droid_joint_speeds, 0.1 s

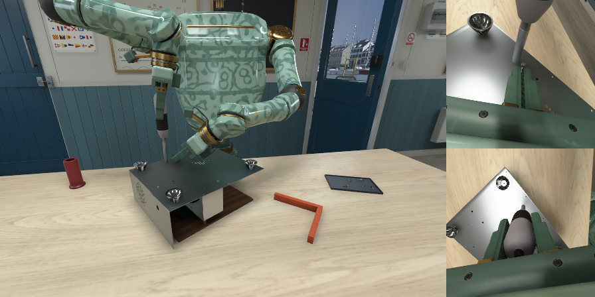R joints 112 44 -111 124 -122 104 -50, 389 -214 255, 2 -19 -98, -100 -9 0, 31. L joints 54 -1 -69 67 112 -73 133, 393 -178 121, -32 -73 -61, -91 41 0, 2. Torso joints 351. Base. Camera 980 -120 364, -93 13 -35, 14 99 -1

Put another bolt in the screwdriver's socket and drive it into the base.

[0.00, 0.00, 0.00, 0.00, 0.00, 0.00, 0.00, 0.81, 0.00, 0.00, 0.00, 0.00, 0.00, 0.00, 0.00, 1.00, 0.000, 0.000, 0.000, 0.00]
